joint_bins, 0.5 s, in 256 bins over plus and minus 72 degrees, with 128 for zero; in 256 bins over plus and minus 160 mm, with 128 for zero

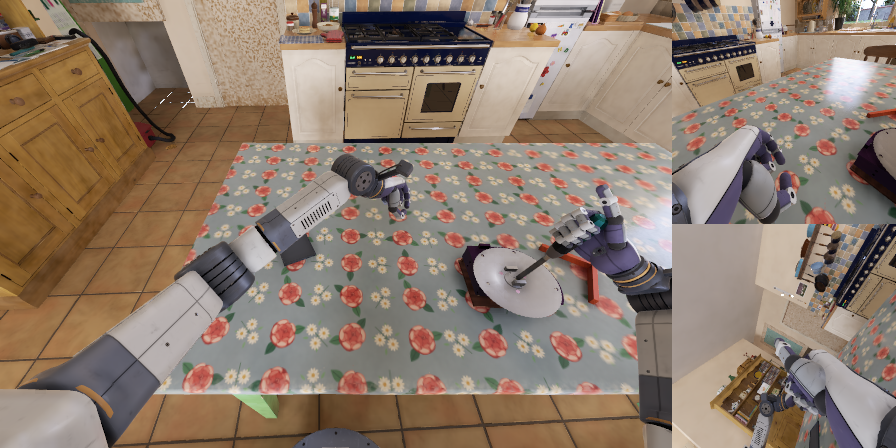R joints -3 36 31 87 142 -75 12, 447 -411 1039, -2 94 33, 99 -4 16, 0, tips 66 94 80, 22 39 68, 5 37 66, -11 35 63, -27 35 64. L joints 58 -1 -55 66 52 -56 37, 620 -184 895, -21 -49 -85, -91 41 -1, 4, tips 17 -33 106, 18 -61 108, 6 -43 74, -10 -40 66, -21 -39 59. Torso joints 659. Base. Camera 130 0 1370, 68 0 -73, 0 -100 0

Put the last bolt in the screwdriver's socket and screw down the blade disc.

127 129 127 131 125 129 127 0 128 128 128 128 128 128 128 128 128 128 128 127 128 128 128 128 128 128 128 128 128 128 11 128 128 128 128 128 128 128 128 128 128 128 128 128 128 128 128 128 128 128
